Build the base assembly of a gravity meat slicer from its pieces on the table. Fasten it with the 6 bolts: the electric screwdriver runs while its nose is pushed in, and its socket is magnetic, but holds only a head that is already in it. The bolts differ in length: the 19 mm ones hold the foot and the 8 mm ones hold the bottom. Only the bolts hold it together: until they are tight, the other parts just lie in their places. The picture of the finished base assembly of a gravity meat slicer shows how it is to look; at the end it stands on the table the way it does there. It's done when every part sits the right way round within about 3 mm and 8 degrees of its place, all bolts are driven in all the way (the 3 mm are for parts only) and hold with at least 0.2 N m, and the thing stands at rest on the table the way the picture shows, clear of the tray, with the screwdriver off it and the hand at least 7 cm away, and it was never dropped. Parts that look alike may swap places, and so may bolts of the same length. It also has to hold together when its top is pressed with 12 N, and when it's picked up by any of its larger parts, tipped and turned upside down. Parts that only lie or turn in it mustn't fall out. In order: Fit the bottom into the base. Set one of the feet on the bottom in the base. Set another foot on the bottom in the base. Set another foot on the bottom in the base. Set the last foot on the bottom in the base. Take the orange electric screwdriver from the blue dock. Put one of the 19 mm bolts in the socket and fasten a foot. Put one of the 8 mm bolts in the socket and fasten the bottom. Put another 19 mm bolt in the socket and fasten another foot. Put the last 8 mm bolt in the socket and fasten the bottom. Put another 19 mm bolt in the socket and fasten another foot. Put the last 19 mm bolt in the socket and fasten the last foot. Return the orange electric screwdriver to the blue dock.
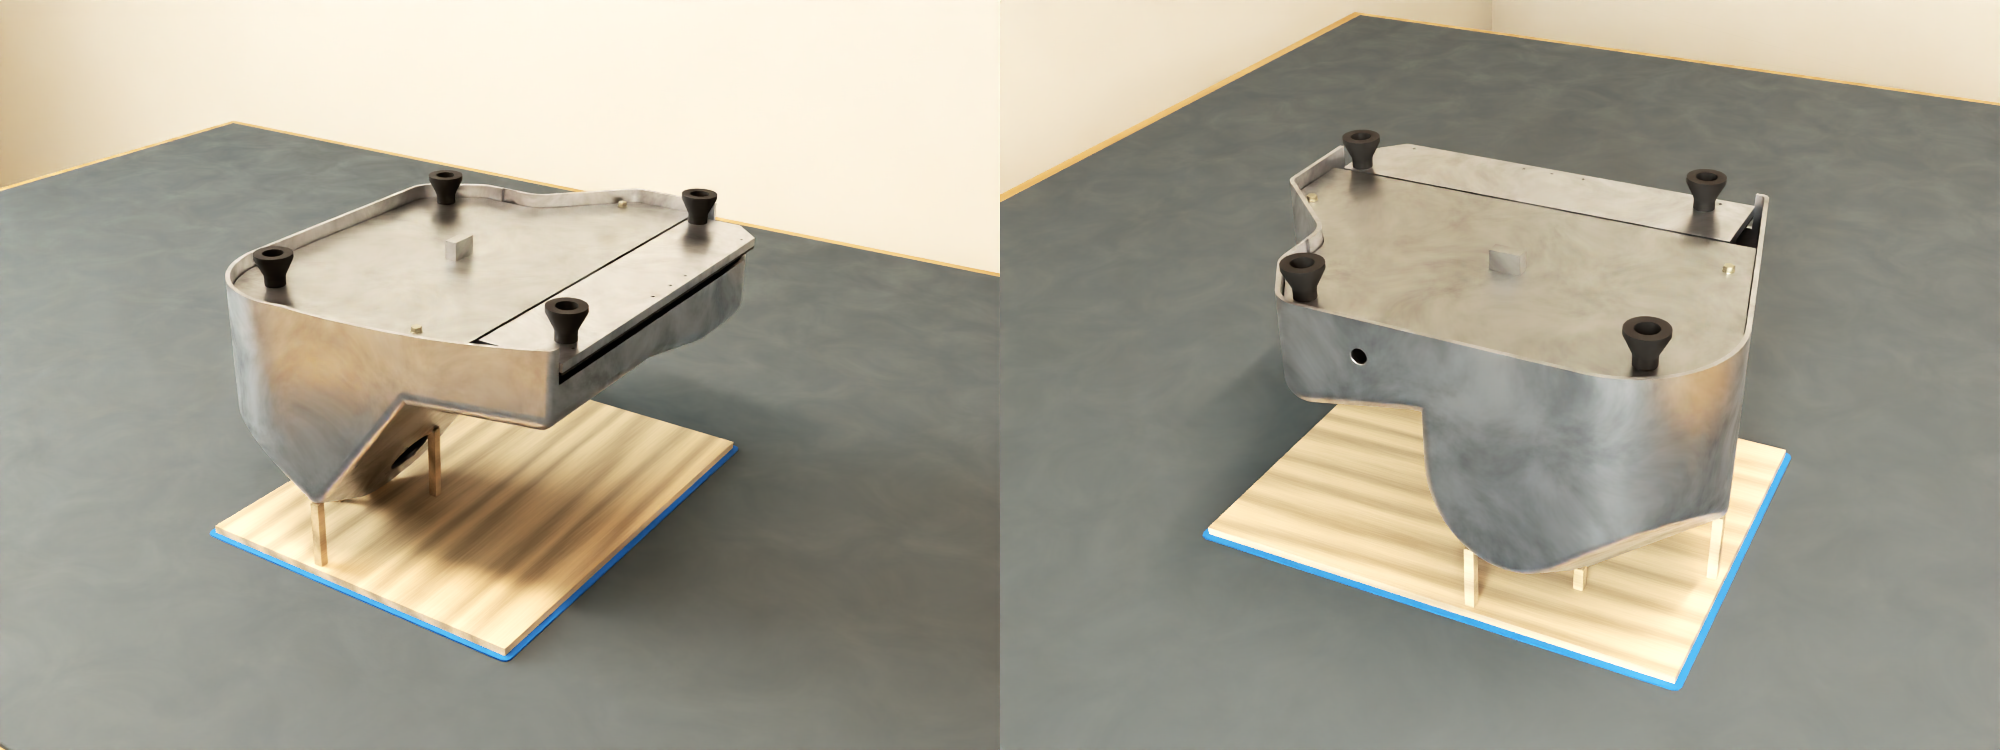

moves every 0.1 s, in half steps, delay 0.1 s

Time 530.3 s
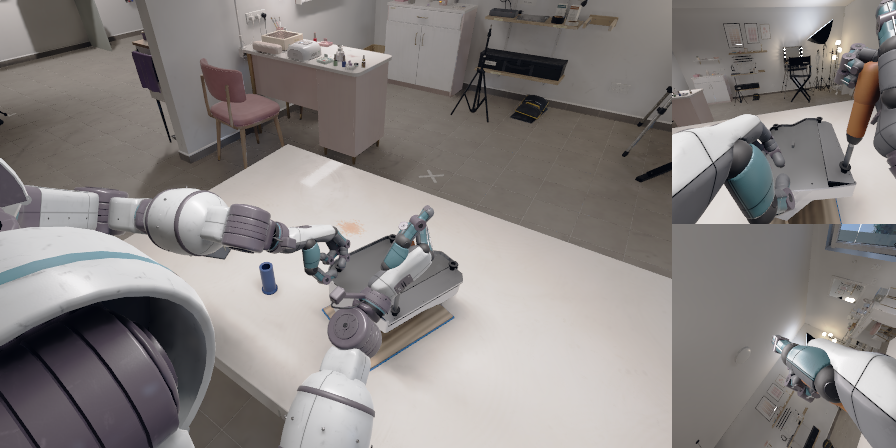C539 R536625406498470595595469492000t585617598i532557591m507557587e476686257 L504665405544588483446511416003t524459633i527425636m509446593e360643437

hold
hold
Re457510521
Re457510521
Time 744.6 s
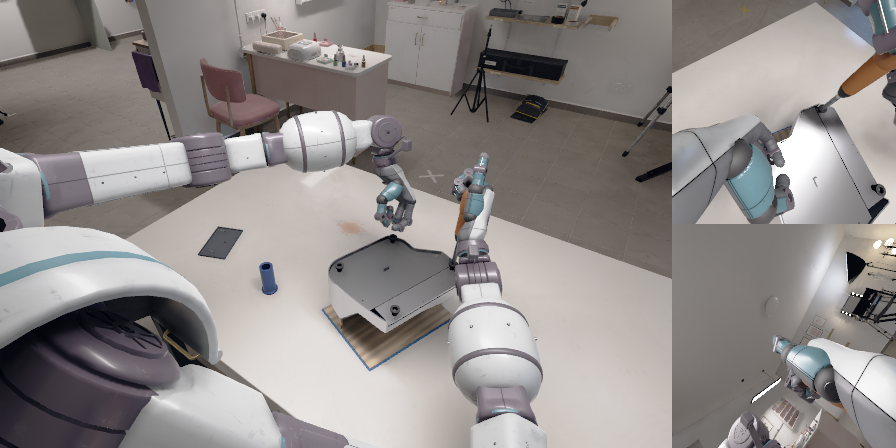C539 R565622439441471575580465549000t584617598i532555589m507556586e553643278 L537666446466566434430435471003t524459634i527424635m508446593e428610440

hold
hold
hold
hold
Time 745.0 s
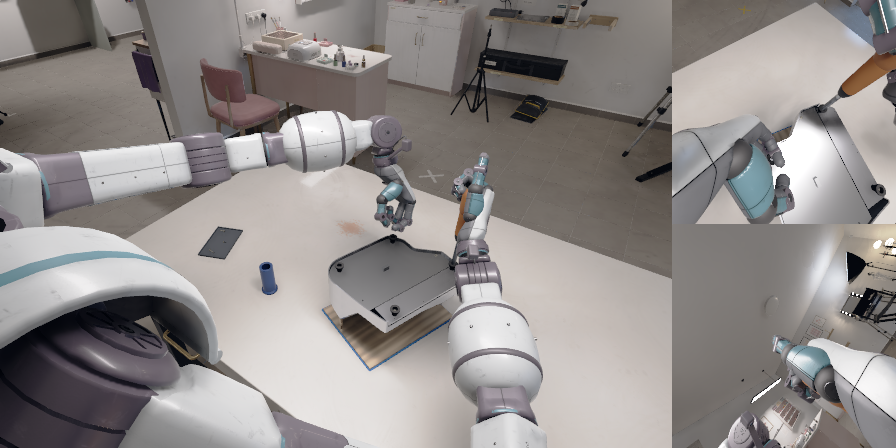C539 R565622439441471575580465549000t584617598i532555589m507556586e553643278 L537666446466566434430435471003t524459634i527424635m508446593e428610440

hold
hold
hold
hold
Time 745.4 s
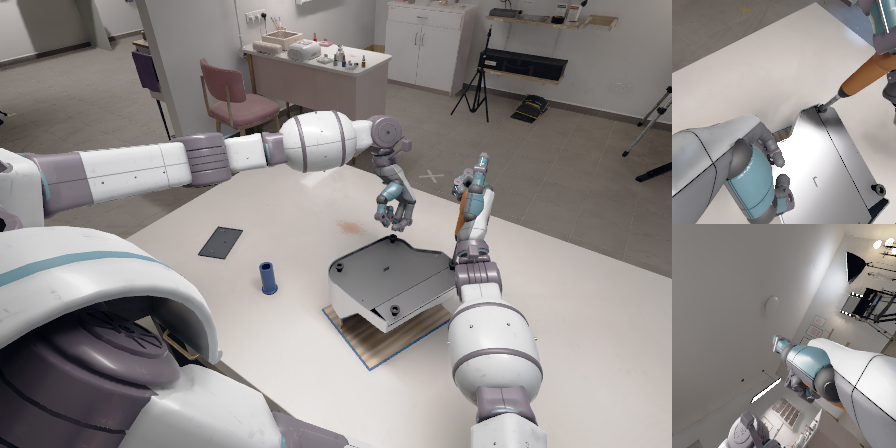C539 R565622439441471575580465549000t584617598i532555589m507556586e553643278 L537666446466566434430435471003t524459634i527424635m508446593e428610440

hold
hold
hold
hold
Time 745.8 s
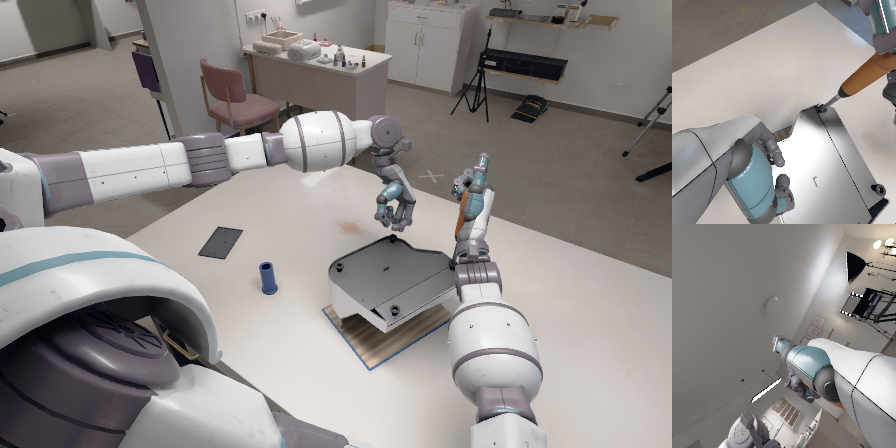C539 R565622439441471575580465549000t584617598i532555589m507556586e553643278 L537666446466566434430435471003t524459634i527424635m508446593e428610440

hold
hold
hold
hold
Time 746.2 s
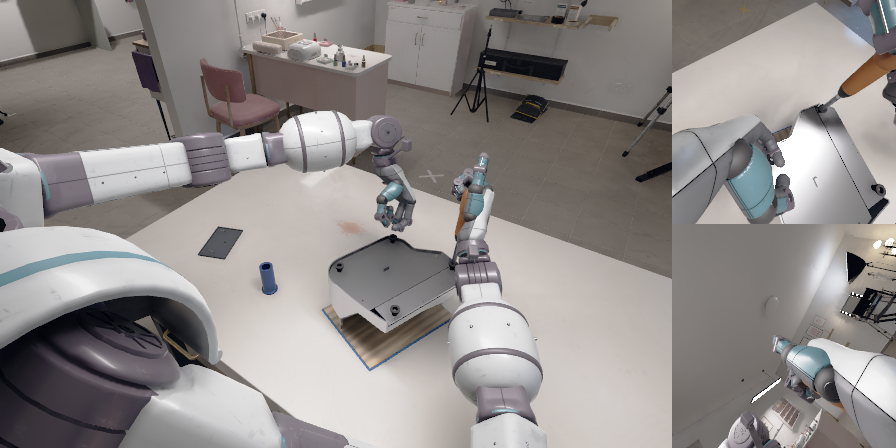C539 R565622439441471575580465549000t584617598i532555589m507556586e553643278 L537666446466566434430435471003t524459634i527424635m508446593e428610440

hold
hold
hold
hold
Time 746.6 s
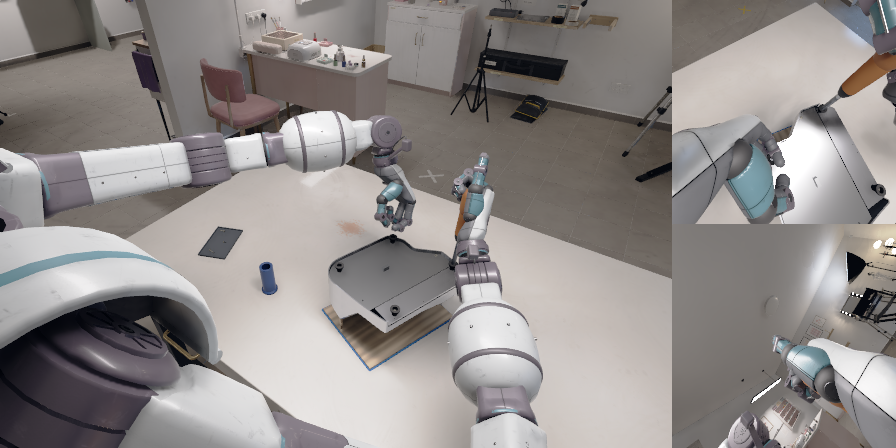C539 R565622439441471575580465549000t584617598i532555589m507556586e553643278 L537666446466566434430435471003t524459634i527424635m508446593e428610440

hold
hold
hold
hold
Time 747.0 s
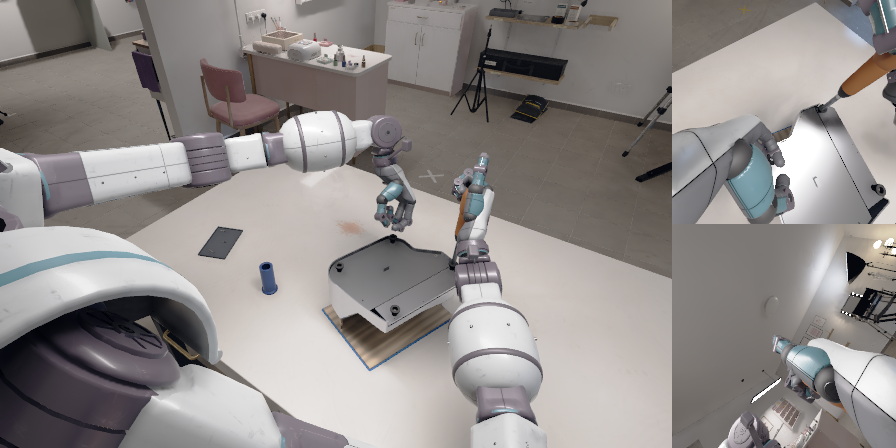C539 R565622439441471575580465549000t584617598i532555589m507556586e553643278 L537666446466566434430435471003t524459634i527424635m508446593e428610440

hold
hold
hold
hold
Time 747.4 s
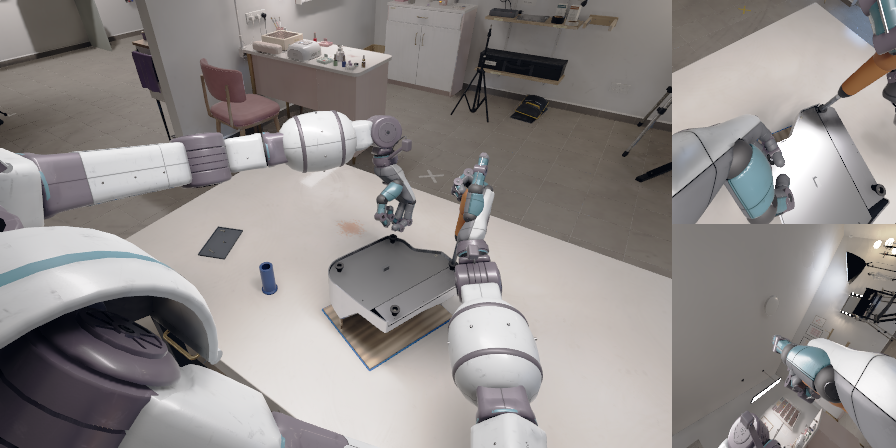C539 R565622439441471575580465549000t584617598i532555589m507556586e553643278 L537666446466566434430435471003t524459634i527424635m508446593e428610440

hold
R500502500
R500506500
R498512500
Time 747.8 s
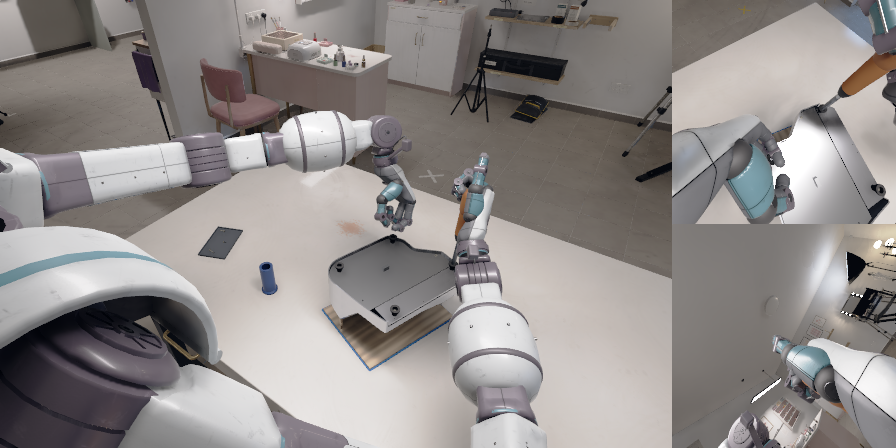C539 R565622439441471575579464549000t584617598i532555589m507556586e553643278 L537666446466566434430435471003t524459634i527424635m508446593e428610440

R500512500
hold
R502508500
R502510500
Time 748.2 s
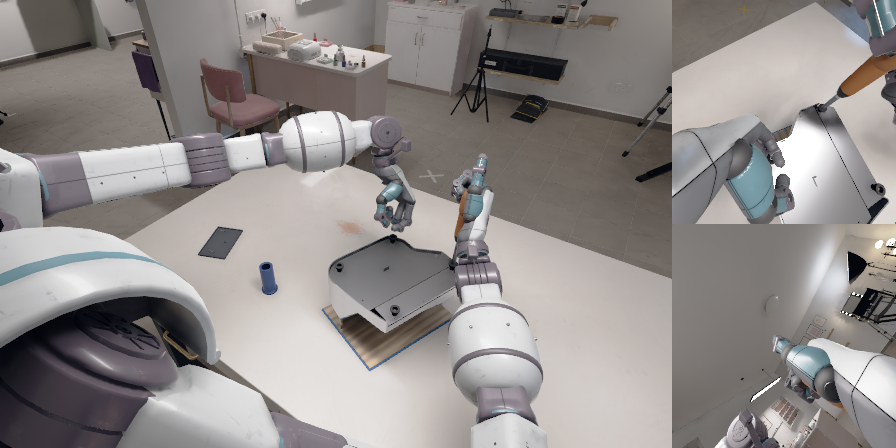C539 R565623439440473575579464549000t584617598i532555590m507556587e553643278 L537666445466566434430435471003t524459634i527424635m508446593e428610440

R500510500
hold
R502510500
hold
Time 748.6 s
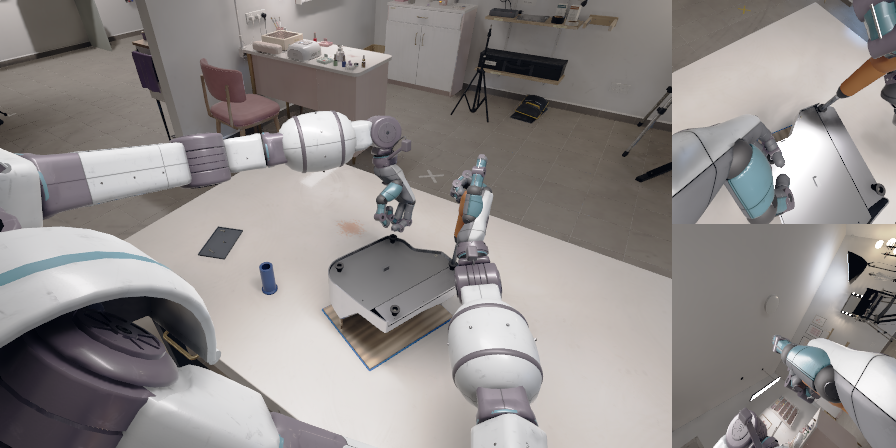C539 R565623439440473576579464550000t584617598i532555589m507556587e553643278 L537666445466566434430435471003t524459634i527424635m508446593e428610440

hold
R500510500
hold
hold
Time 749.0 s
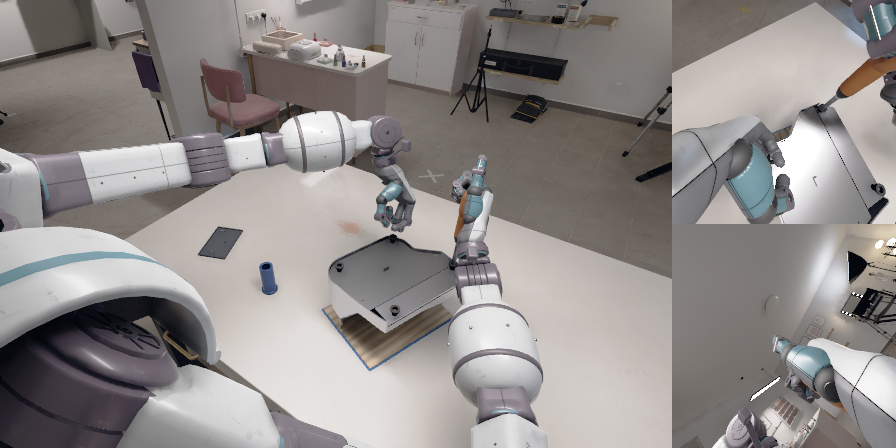C539 R565623439440473576579464550000t584617598i532555590m507556587e553643278 L537666445466566434430435471003t524459634i527424635m508446593e428610440

R502510500
hold
R502510502
hold
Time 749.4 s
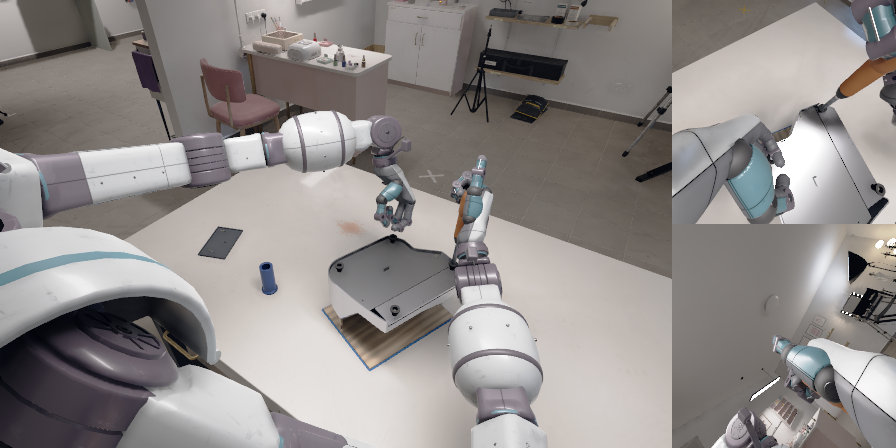C539 R565624439440473576579464550000t584617598i532555590m507556587e553643277 L537666445466566434430435471003t524459634i527424635m508446593e428610440

R502512500
hold
hold
hold
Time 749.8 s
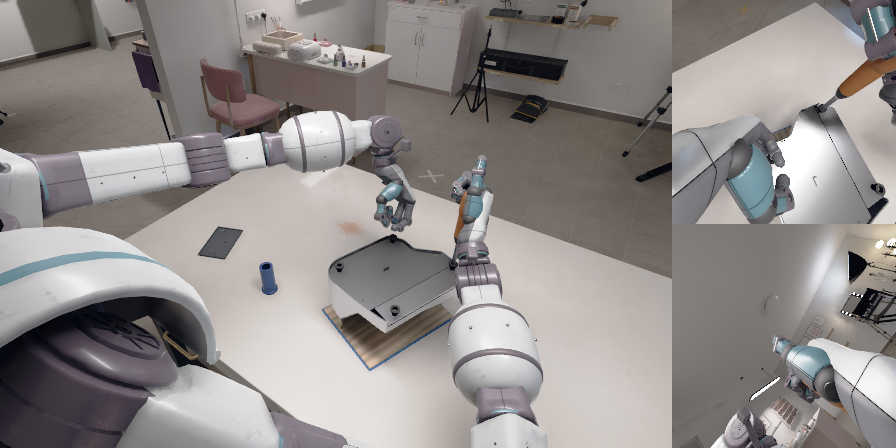C539 R565624439440473576579464550000t584617598i532555590m507556587e553643278 L537666445466566434430435471003t524459634i527424635m508446593e428610440

hold
R502510500504500504500
hold
R500512500
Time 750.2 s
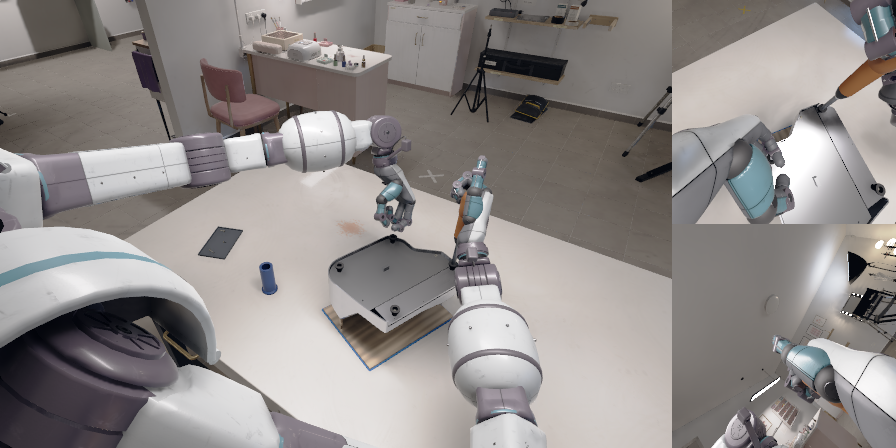C539 R565624439440472575579464549000t584617598i532555590m507556587e553643278 L537666445466566434430435471003t524459634i527424635m508446593e428610440

hold
hold
hold
hold
